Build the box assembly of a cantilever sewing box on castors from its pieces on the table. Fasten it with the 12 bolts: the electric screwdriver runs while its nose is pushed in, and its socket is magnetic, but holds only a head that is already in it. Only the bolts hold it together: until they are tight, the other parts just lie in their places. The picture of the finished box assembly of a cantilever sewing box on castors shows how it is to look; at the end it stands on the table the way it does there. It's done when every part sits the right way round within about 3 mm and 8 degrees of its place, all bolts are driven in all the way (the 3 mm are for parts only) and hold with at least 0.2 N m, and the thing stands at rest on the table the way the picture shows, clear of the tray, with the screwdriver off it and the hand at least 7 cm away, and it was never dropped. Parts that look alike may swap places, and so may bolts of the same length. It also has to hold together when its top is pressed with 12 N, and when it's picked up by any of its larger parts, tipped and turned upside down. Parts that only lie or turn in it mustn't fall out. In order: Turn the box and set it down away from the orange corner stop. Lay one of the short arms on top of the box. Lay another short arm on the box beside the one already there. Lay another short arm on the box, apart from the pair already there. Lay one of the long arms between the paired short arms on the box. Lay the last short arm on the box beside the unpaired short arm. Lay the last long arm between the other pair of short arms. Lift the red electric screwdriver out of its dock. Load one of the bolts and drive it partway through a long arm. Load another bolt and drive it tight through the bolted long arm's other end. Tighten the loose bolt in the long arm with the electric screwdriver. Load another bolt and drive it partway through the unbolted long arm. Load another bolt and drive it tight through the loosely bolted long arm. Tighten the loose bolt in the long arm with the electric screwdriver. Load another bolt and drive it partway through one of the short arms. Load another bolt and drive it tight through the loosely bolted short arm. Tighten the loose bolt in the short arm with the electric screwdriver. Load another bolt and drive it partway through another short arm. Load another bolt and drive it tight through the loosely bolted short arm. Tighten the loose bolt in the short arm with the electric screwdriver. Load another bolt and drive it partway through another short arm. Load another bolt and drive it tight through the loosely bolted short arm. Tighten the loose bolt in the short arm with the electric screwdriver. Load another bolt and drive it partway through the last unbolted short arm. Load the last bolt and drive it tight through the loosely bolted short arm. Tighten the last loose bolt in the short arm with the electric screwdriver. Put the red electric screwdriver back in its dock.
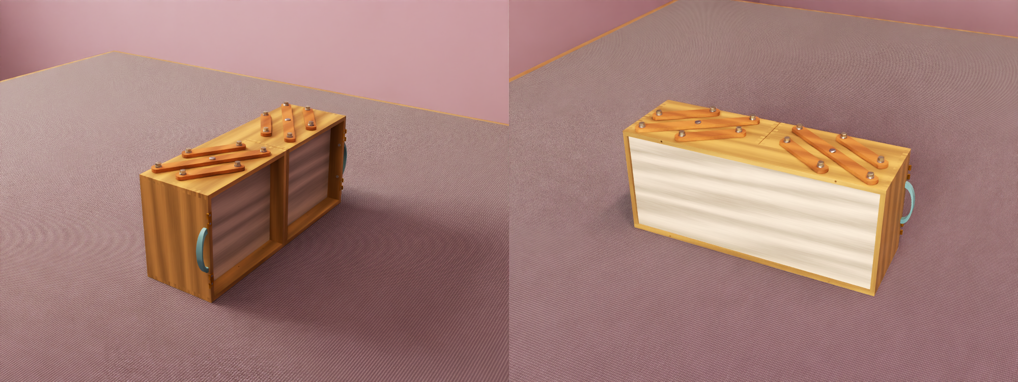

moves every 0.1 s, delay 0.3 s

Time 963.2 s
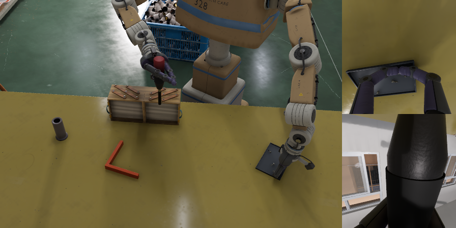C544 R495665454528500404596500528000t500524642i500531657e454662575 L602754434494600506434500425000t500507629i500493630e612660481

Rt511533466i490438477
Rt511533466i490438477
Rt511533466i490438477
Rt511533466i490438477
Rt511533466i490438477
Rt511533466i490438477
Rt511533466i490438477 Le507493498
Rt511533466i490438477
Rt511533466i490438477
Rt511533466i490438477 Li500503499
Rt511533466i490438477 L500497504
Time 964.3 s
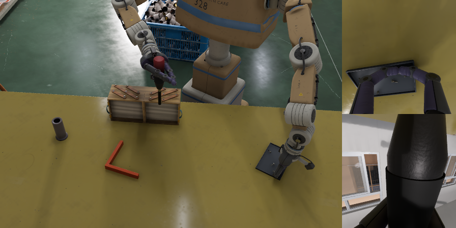C544 R495665454528500404596500528000t500524642i500531657e454662575 L602754434494600506434500425000t500507629i500493630e614659480

Rt511533466i490438477 L500495504
Rt511533466i490438477 L500490503
Rt511533466i490438477 L501485503
Rt511533466i490438477 L500482504
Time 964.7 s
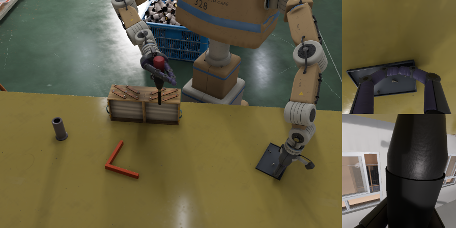C544 R495665454528500404596500528000t500524642i500531657e454662575 L602754435494600506434500425000t500507629i500493630e615658480

Rt511533466i490438477 L500483504
Rt511533466i490438477 L500488504
Rt511533466i490438477
Rt511533466i490438477
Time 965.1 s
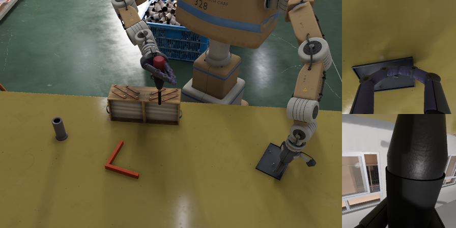C544 R495665454528500404596500528000t500524642i500531657e454662575 L602749435494600506434500424000t500507630i500493630e619654479

Rt511533466i490438477
Rt511533466i490438477
Rt511533466i490438477
Rt511533466i490438477
Rt511533466i490438477
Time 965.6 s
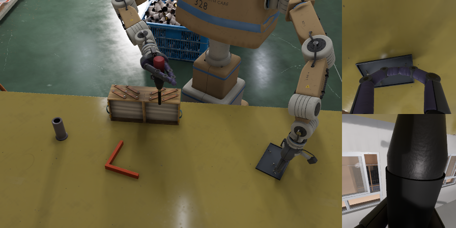C544 R495665454528500404596500528000t500524642i500531657e454663575 L602747435494600506434500425000t500507630i500493630e620652479

Rt511533466i490438477
Rt511533466i490438477
Rt511533466i490438477
Rt511533466i490438477
Rt511533466i490438477
Rt511533466i490438477 L500497503
Rt511533466i490438477 L499495503
Rt511533466i490438477 L498493504500499501500
Rt511533466i490438477 L492490506501495503500
Rt511533466i490438477 L486487508502491506500
Rt511533466i490438477 L477485512504486509500
Rt511533466i490438477 L469484515506482512500
